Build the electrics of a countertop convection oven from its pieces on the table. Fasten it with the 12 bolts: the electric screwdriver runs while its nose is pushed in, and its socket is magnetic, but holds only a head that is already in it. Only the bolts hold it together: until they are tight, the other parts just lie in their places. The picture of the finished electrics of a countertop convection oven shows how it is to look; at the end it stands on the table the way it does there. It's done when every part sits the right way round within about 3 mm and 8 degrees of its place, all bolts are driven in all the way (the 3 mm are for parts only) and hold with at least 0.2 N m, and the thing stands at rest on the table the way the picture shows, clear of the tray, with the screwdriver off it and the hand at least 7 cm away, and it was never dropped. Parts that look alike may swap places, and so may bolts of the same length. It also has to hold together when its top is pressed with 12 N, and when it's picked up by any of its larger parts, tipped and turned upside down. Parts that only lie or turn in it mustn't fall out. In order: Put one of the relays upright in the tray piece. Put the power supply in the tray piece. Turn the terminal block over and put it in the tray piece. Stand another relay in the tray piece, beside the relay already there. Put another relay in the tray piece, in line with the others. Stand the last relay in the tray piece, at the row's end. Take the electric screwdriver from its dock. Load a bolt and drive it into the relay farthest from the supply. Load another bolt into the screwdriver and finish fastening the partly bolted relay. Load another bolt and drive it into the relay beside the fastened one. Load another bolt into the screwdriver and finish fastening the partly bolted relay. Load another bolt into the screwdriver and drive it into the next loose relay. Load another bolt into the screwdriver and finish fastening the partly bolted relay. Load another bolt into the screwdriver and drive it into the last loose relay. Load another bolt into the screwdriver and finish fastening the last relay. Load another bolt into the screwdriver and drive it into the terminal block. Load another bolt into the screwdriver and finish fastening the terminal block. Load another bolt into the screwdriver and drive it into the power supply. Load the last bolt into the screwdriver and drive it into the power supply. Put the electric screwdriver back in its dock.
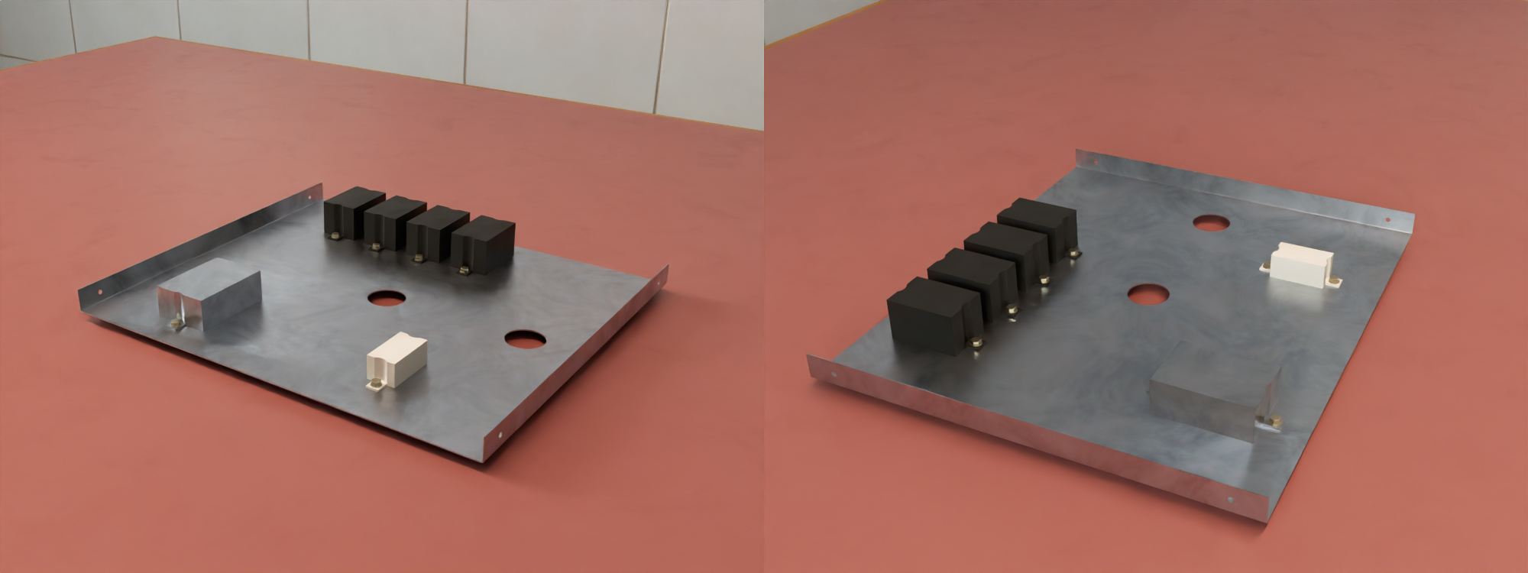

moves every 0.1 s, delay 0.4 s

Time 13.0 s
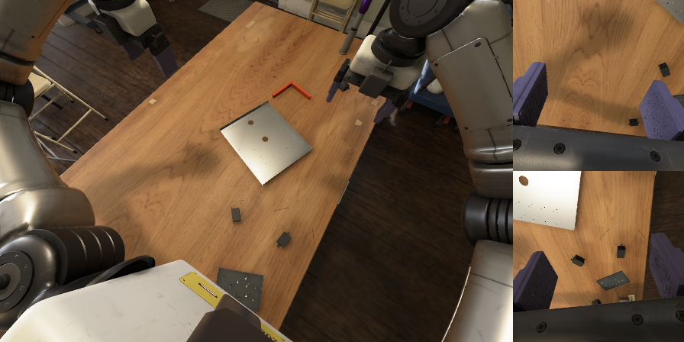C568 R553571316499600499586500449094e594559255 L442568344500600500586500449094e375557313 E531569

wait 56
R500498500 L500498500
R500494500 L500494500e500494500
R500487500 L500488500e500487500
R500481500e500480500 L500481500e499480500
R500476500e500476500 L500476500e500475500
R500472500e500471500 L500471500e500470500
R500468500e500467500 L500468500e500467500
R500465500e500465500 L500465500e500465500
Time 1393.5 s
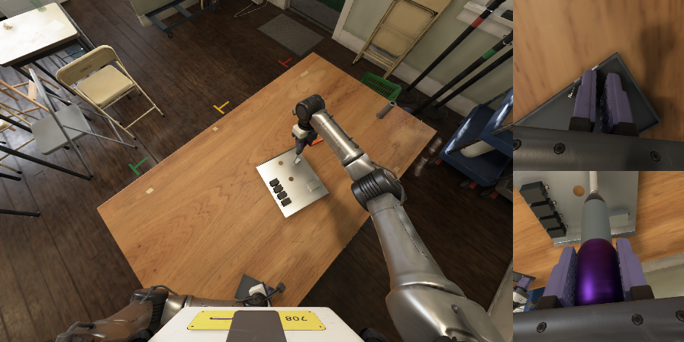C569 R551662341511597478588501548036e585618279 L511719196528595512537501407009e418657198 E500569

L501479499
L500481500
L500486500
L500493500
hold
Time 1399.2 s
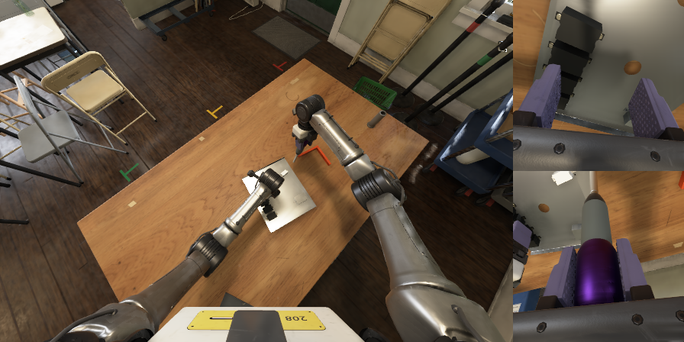C568 R560663352511597478588501548036e591619287 L523701309500600500572500569070e467654244 E500569

B528471500
B519479500
B510489500
hold
hold
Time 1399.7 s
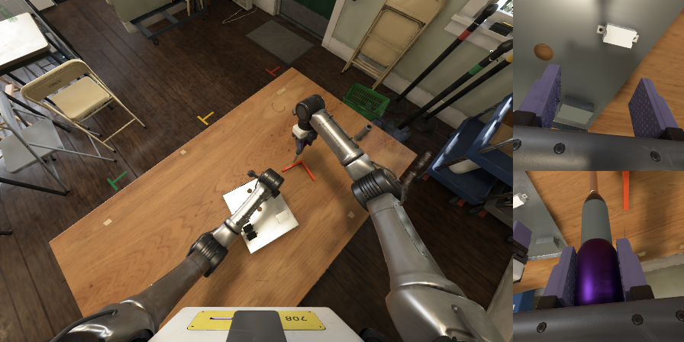C569 R553660344511597478588501547036e587617282 L517698302500600501572500569070e463652239 E500569

hold
hold
hold
hold
hold
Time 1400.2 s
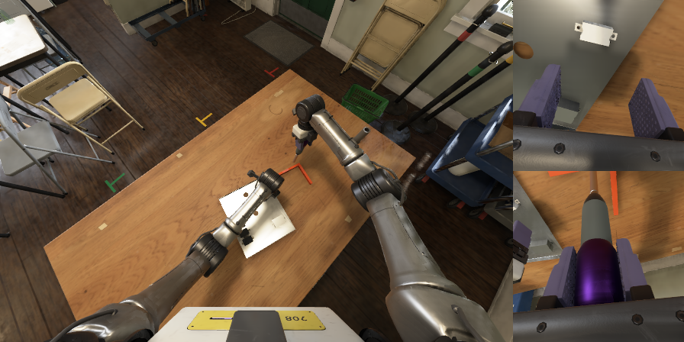C569 R549662342511597478588501548036e584618281 L513700300500600500572500569070e460653238 E500569

hold
hold
hold
hold
hold
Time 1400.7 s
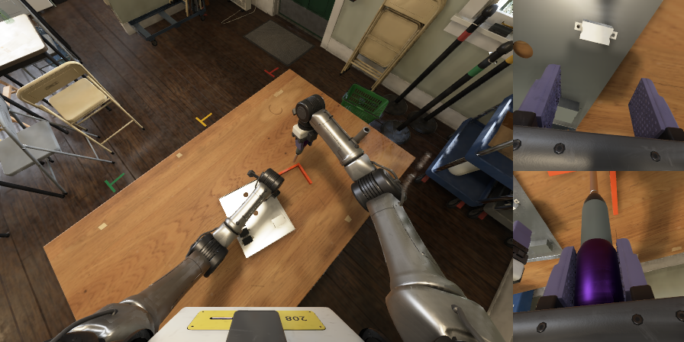C569 R550662343511597478588501548036e584618281 L513700300500600500572500569070e460653238 E500569

L499503500
L498509500
L496515499
L497516499
L497514499
L499507500
hold
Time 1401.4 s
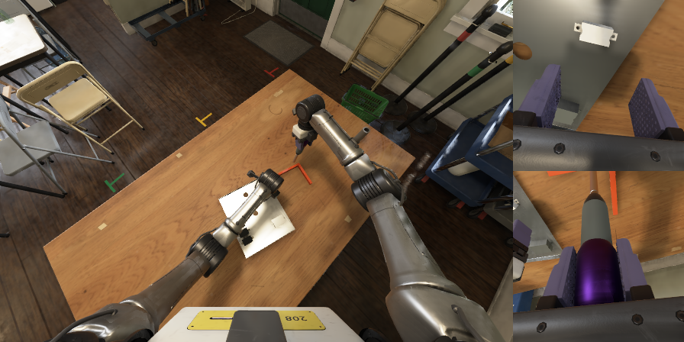C569 R550662343511597478588501548036e584618281 L513703300500600500572500569070e460654238 E500569

hold
hold
hold
hold
hold
hold
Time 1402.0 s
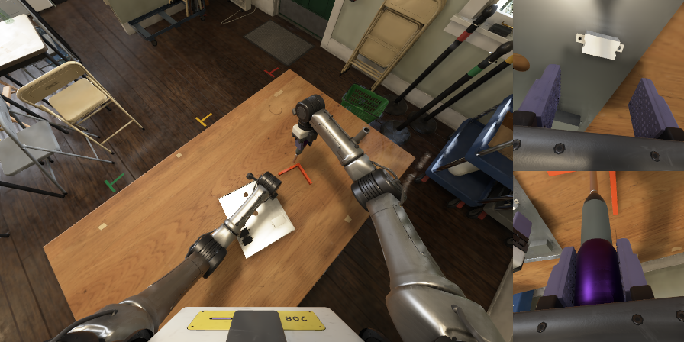C569 R550662343511597478588501548036e584618281 L512707300500600500572500569070e460654237 E500569

hold
hold
hold
hold
hold
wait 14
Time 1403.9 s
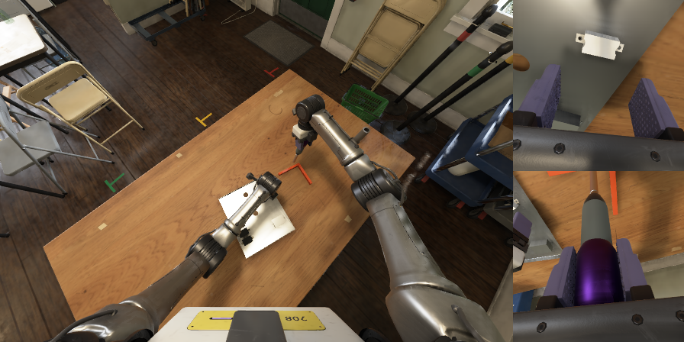C569 R550662343511597478588501548036e584618281 L512707300500600500572500569070e460654237 E500569

hold
hold
hold
hold
hold
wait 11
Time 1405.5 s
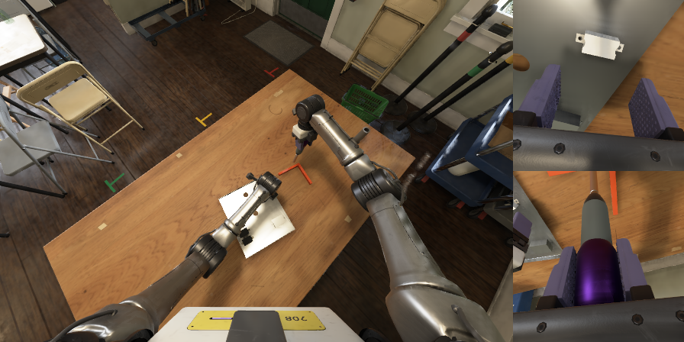C569 R550662343511597478588501548036e584618281 L512707300500600500572500569070e460654237 E500569

hold
hold
hold
hold
hold
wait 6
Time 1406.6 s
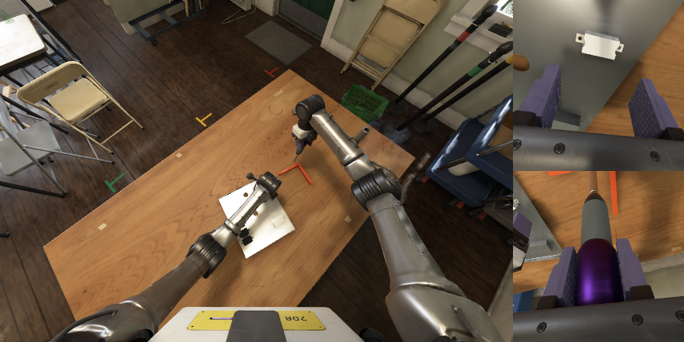C569 R550662343511597478588501548036e584618281 L512707300500600500572500569070e460654237 E500569

L500501500500500500490
L499502501499500499500
L498504502498501498500
L496507505497502497500
L493512507496503496500
L492515508495503495500
L492517507495503495492
L494516505497502496500
L497514502498501498500
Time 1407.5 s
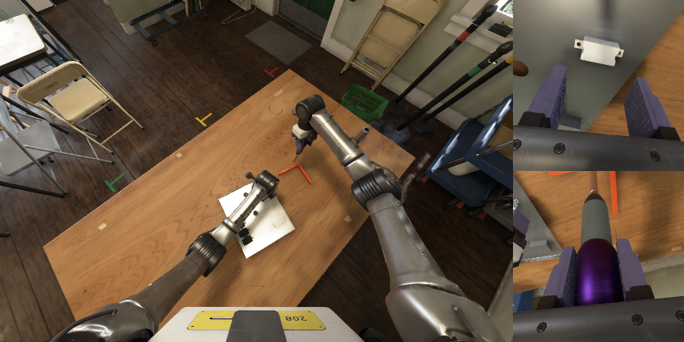C569 R550662343511597478588501548036e584618281 L510710301504600496574500567060e459653239 E500569

L499510500499500499500
L499506500
L499503501
hold
hold
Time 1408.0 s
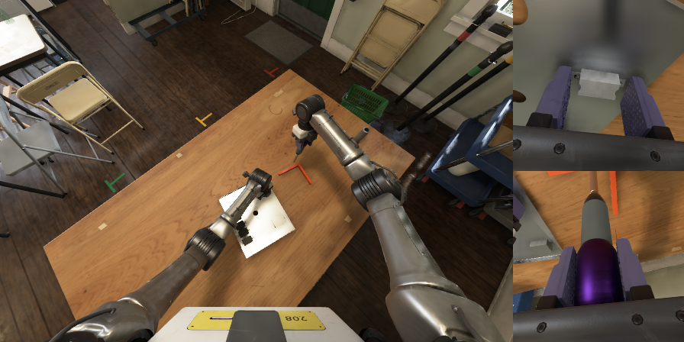C569 R550662343511597478588501548036e584618281 L508718303509599490576499565052e459652243 E500569

L501499500500500500460
L501500500500500500460
L500500500500500500460
hold
L500500501500500500460
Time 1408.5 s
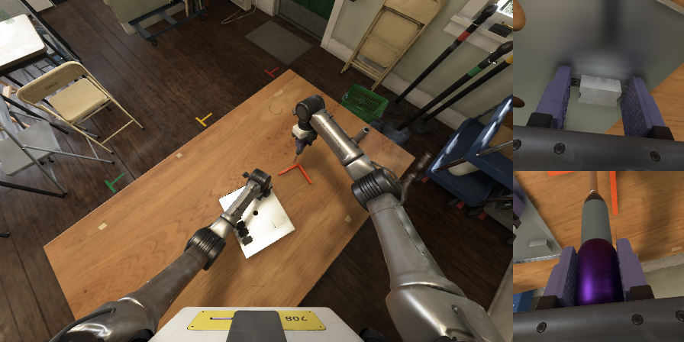C569 R550662343511597478588501548036e584618281 L507719303509599490576499565052e459652243 E500569

L500500501500500500461
hold
L500500500
hold
hold
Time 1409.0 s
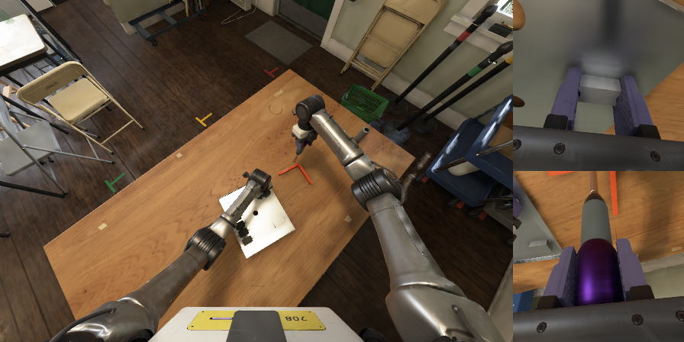C569 R550662343511597478588501548036e584618281 L507719303509599490576499565035e459652243 E500569

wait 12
L500499500
L501496501
L501491501
L501484501501502501500
L501480500503505502500
L502480499505508503500
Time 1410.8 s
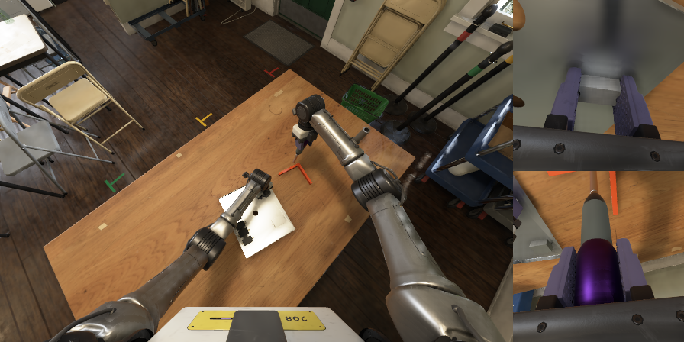C569 R550662343511597478588501548036e584618281 L507718303509599490576499565035e459652242 E500569

L502485498505511504500
L502492497505511505500
L502499498505509504500
L501504499503505503500
L500505500
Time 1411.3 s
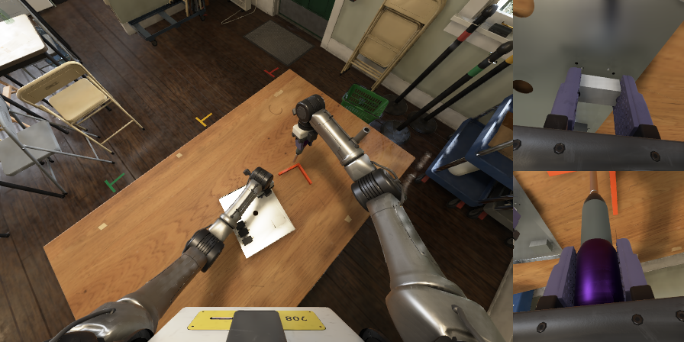C569 R550662343511597478588501548036e584618281 L508710303506600495581499558035e457653241 E500569

L501503501500501500500
hold
hold
hold
hold
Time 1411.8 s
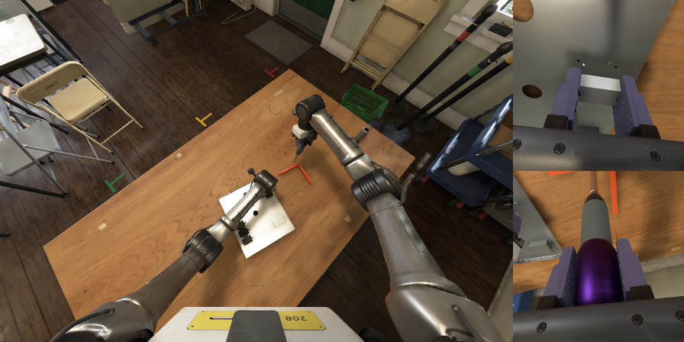C569 R550662343511597478588501548036e584618281 L509710302500600500587500549035e456653241 E500569

hold
hold
hold
hold
hold
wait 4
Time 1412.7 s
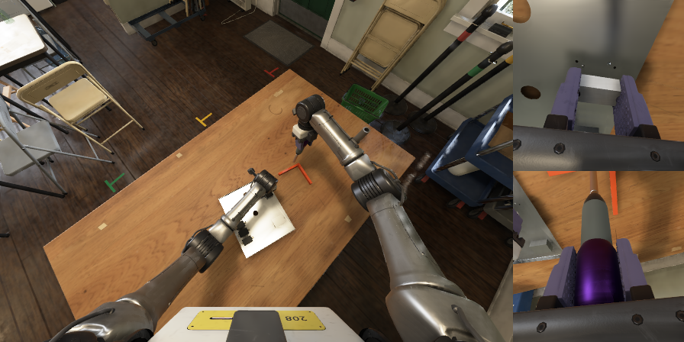C569 R550662343511597478588501548036e584618281 L509710302500600500587500548035e456653241 E500569

hold
hold
hold
hold
hold
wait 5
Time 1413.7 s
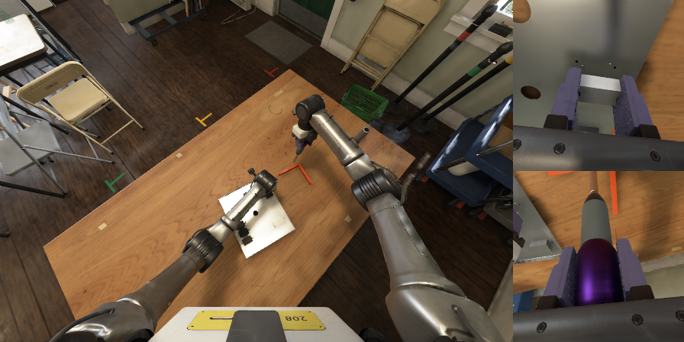C569 R550662343511597478588501548036e584618281 L509710302500600500587500548035e456653241 E500569

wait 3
L499504500
L498509499
L498514499
L498516500500501500500
L499514501
L500509501
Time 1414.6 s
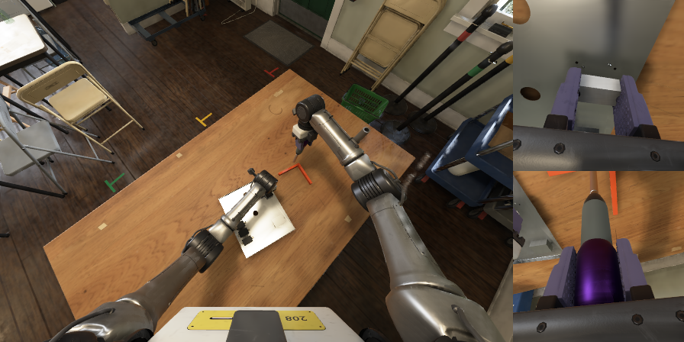C569 R550662343511597478588501548036e584618281 L508712302500600500587500548035e456653241 E500569

L500505500
hold
hold
L500501500
hold
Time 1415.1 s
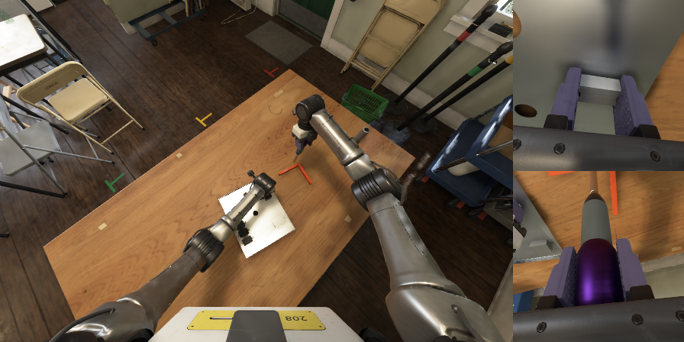C569 R550662343511597478588501548036e584618281 L508718302500600500588500548035e457653241 E500569

L501502500
L501502500
L501503500
hold
L501504500
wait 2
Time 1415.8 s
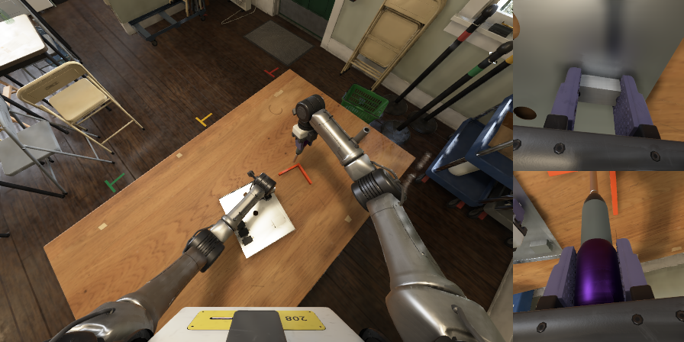C569 R550662343511597478588501548036e584618281 L508719302500600499588500548035e457653241 E500569

hold
hold
hold
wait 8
L501502500
L501500500
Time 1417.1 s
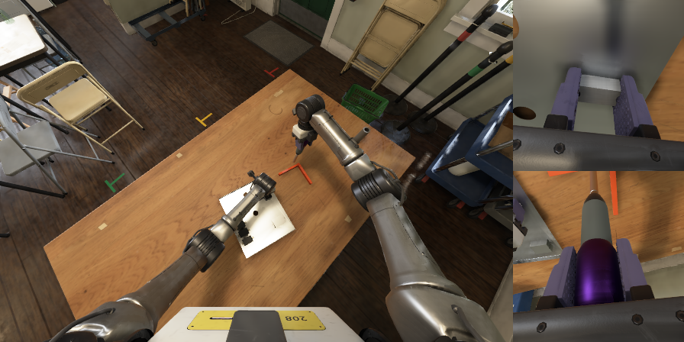C569 R550662343511597478588501548036e584618281 L508719302500600499588500548035e458653241 E500569

L501498500e496500502
L500497500
L500497500
L501498500
L501500499
L500501500
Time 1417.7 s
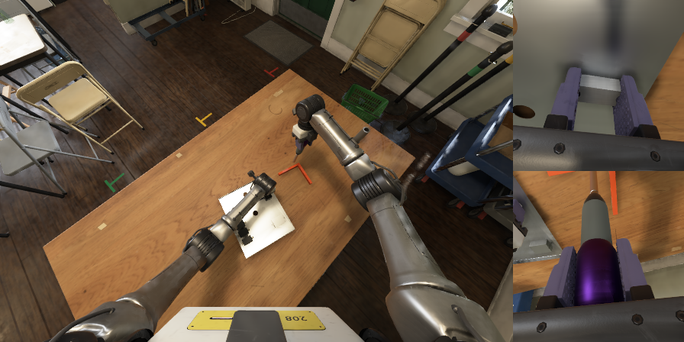C569 R550662343511597478588501548036e584618281 L508718302500600500588500548035e456653242 E500569

L499503500
L500504500
L500504500
L500503500
L500503500
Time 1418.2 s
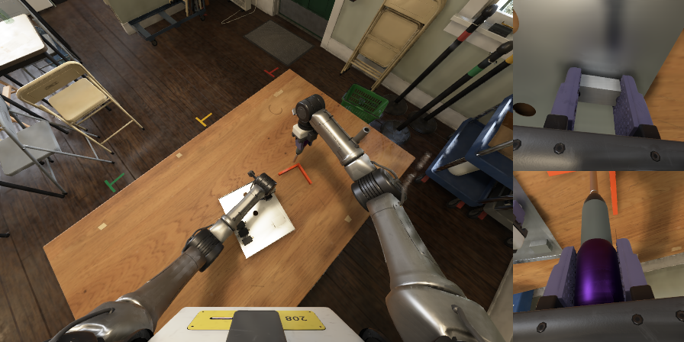C569 R550662343511597478588501548036e584618281 L508718302500600500588500548035e457653242 E500569

hold
hold
hold
hold
hold
hold
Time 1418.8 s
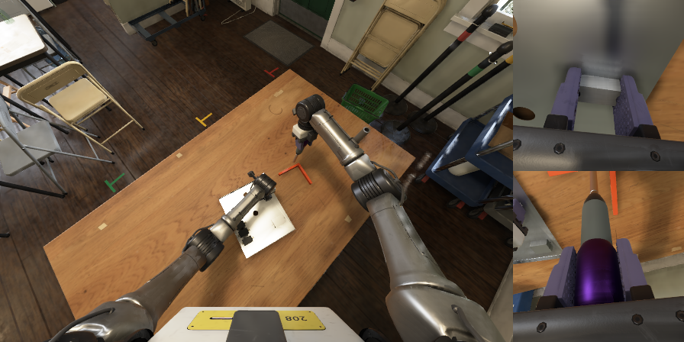C569 R550662343511597478588501548036e584618281 L508719302500600499588500548035e457653242 E500569

L500501500500500500514
L500500500500500500513
hold
hold
hold
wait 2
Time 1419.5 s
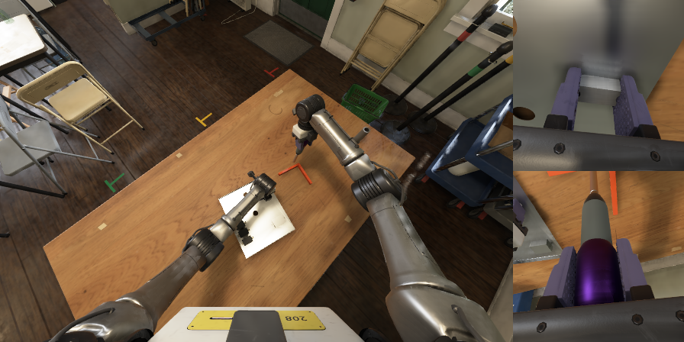C569 R550662343511597478588501548036e584618281 L508719302500600499588500548037e457653242 E500569

hold
hold
hold
hold
hold
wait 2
